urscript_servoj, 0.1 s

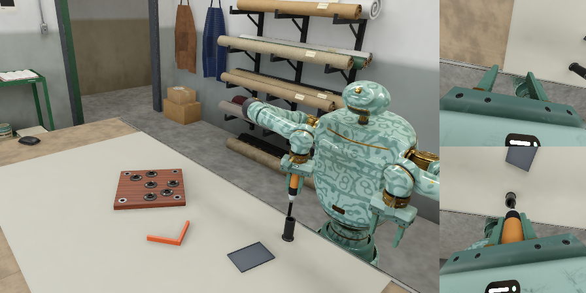R joints 126 23 -96 110 143 -105 94, 434 -56 227, 0 -1 -100, 40 -92 1, 31. L joints 111 62 -79 119 150 -131 107, 441 281 233, 0 0 -100, 0 -100 0, 60. Torso joints 220. Base. Camera 1338 538 863, -61 -68 -42, -76 65 4
servoj([2.1973, 0.4042, -1.6805, 1.9194, 2.4948, -1.8275, 1.6478]) # right
rq_move(183) # right
servoj([1.9419, 1.0850, -1.3723, 2.0824, 2.6129, -2.2808, 1.8620]) # left
rq_move(117) # left
set_torso([0.220])
set_base([0.000, 0.000, 0.0000])

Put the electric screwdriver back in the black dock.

servoj([2.1522, 0.3929, -1.6881, 1.9457, 2.4336, -1.7919, 1.6486]) # right
rq_move(254) # right
set_base([0.000, 0.000, 0.0001])
